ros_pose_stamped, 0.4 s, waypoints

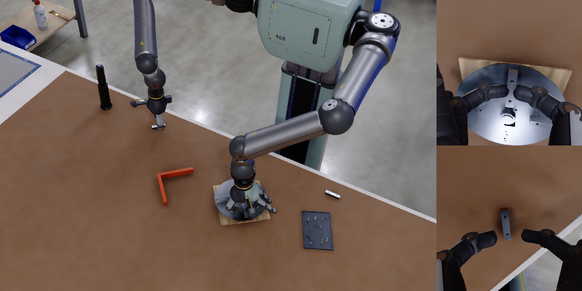R 313 -449 31, -7 -7 -100, -69 -71 10, 29, tips 0 -24 129, 23 102 129, 0 23 131, -23 98 133. L 522 43 34, -6 8 -99, 63 -77 -10, 5, tips 0 14 129, 23 -94 137, 0 -8 131, -23 -87 141. Base. Camera 1501 451 1477, -60 -32 -73, -49 87 2
right_pose: {position: {x: 0.3127, y: -0.4485, z: 0.0309}, orientation: {x: 0.926, y: -0.375, z: -0.019, w: 0.045}}
right_gripper: {position: 0.0293}
right_thumb: {thumb_x: 0.0000, thumb_y: -0.0243, thumb_z: 0.1291}
right_index: {index_x: 0.0230, index_y: 0.1021, index_z: 0.1291}
right_middle: {middle_x: 0.0000, middle_y: 0.0226, middle_z: 0.1305}
right_ring: {ring_x: -0.0230, ring_y: 0.0984, ring_z: 0.1329}
left_pose: {position: {x: 0.5217, y: 0.0432, z: 0.0342}, orientation: {x: -0.940, y: -0.337, z: 0.017, w: 0.048}}
left_gripper: {position: 0.0046}
left_thumb: {thumb_x: 0.0000, thumb_y: 0.0142, thumb_z: 0.1291}
left_index: {index_x: 0.0230, index_y: -0.0935, index_z: 0.1369}
left_middle: {middle_x: 0.0000, middle_y: -0.0081, middle_z: 0.1306}
left_ring: {ring_x: -0.0230, ring_y: -0.0867, ring_z: 0.1409}
base: {forward: 0.0000, left: 0.0000, turn_left: 0.000}

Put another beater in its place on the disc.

right_pose: {position: {x: 0.3128, y: -0.4487, z: 0.0311}, orientation: {x: 0.926, y: -0.375, z: -0.019, w: 0.045}}
right_gripper: {position: 0.0296}
right_thumb: {thumb_x: 0.0000, thumb_y: -0.0248, thumb_z: 0.1292}
right_index: {index_x: 0.0230, index_y: 0.1022, index_z: 0.1291}
right_middle: {middle_x: 0.0000, middle_y: 0.0227, middle_z: 0.1305}
right_ring: {ring_x: -0.0230, ring_y: 0.1018, ring_z: 0.1295}
left_pose: {position: {x: 0.5213, y: 0.0445, z: 0.0280}, orientation: {x: -0.940, y: -0.338, z: 0.017, w: 0.047}}
left_gripper: {position: 0.0000}
left_thumb: {thumb_x: 0.0000, thumb_y: 0.0119, thumb_z: 0.1276}
left_index: {index_x: 0.0230, index_y: -0.0936, index_z: 0.1360}
left_middle: {middle_x: 0.0000, middle_y: -0.0043, middle_z: 0.1286}
left_ring: {ring_x: -0.0230, ring_y: -0.0866, ring_z: 0.1410}
